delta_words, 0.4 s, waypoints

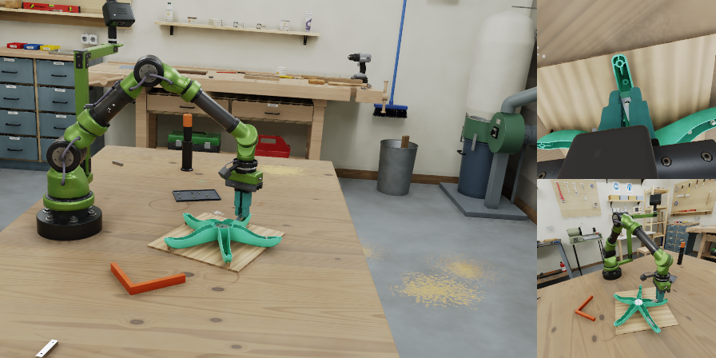R -35 567 1479, 0 100 0, 90 0 -43, 11. Camera 626, 2 30 95, 100 -7 0

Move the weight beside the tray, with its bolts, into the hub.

R right 2 down 9 away 2 tipaway 0 close 11
